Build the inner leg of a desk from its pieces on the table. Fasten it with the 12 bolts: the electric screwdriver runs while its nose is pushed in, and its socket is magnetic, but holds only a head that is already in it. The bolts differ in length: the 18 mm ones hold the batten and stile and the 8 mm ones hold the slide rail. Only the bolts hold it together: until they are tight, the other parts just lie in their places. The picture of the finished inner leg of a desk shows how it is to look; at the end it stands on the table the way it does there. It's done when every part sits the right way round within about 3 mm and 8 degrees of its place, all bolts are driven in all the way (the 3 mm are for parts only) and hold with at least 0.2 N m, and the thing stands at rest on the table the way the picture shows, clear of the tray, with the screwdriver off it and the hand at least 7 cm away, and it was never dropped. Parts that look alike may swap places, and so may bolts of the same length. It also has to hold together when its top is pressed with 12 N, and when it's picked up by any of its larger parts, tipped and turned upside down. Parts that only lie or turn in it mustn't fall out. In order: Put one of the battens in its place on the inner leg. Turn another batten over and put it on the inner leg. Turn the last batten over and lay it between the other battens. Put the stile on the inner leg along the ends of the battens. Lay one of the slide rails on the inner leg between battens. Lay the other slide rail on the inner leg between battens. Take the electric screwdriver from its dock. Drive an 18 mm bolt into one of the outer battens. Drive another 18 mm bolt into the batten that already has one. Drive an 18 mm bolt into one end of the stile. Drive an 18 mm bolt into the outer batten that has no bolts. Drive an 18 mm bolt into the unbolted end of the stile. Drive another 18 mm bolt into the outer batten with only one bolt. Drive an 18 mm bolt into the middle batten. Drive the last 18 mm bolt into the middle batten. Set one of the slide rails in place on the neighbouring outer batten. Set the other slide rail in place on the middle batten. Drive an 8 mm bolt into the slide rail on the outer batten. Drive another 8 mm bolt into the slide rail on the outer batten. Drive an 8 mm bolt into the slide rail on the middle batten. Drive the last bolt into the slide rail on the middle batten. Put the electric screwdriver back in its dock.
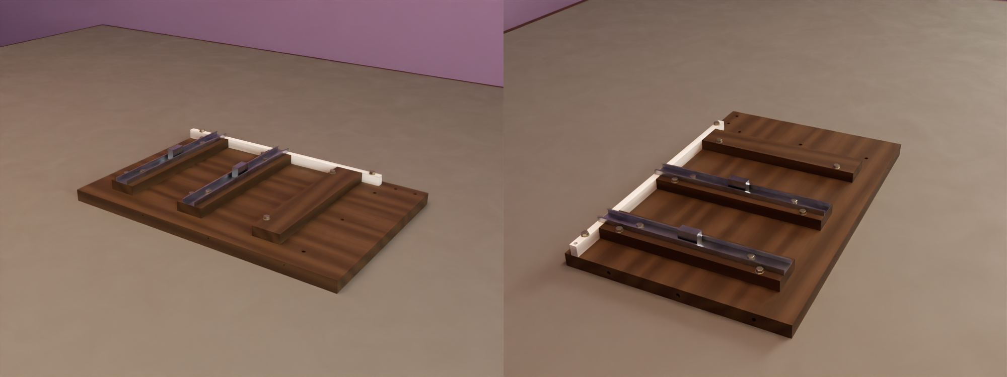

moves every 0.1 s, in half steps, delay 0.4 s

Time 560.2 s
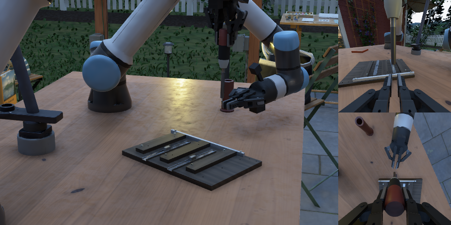C517 R541564620502600502572500431031 L548611625419512442442500581011

R462546453 L515498509
R478542468 L506498504
R489534485
R496524495 L500500500
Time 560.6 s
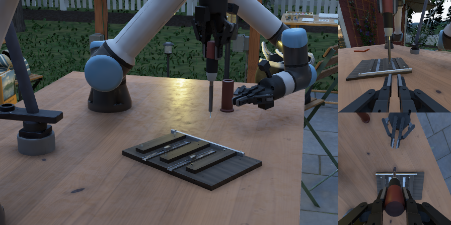C517 R532572607502600502572500431031 L555610631419512442442500581011

R500512500
R500504500
hold
hold
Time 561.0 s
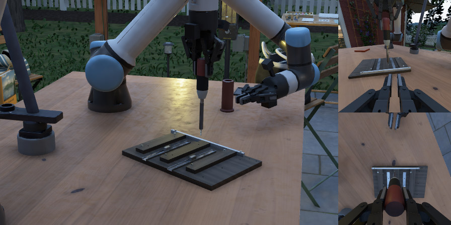C517 R526581600502600502572500431031 L557610633419512442442500581011

hold
hold
hold
hold
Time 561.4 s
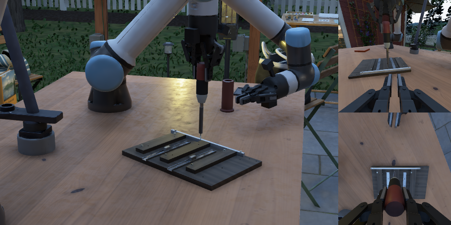C517 R526583599502600502572500431031 L557610633419512442442500581011

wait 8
R497498499
R497500497
R496500495
R495502493
R496502495
R497504499
R498504501
R500506500
